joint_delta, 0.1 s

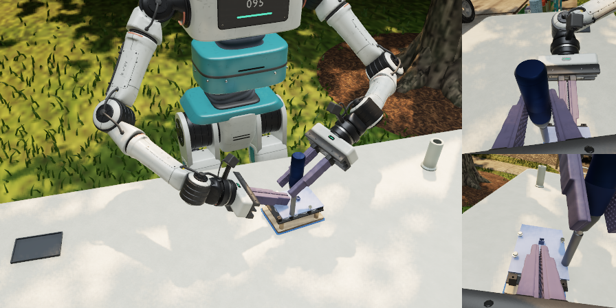R joints 33 35 -52 77 -66 59 -88, 459 -39 64, -2 90 -43, 100 3 1, 2. L joints 46 28 -57 90 -91 48 -44, 509 -57 153, 15 -84 -52, -98 -18 0, 32. Torso joints 392. Base. Camera 1190 -456 831, -75 28 -60, 35 94 0

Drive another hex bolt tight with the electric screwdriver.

R502499495494493500503504 L496497497490499500491490
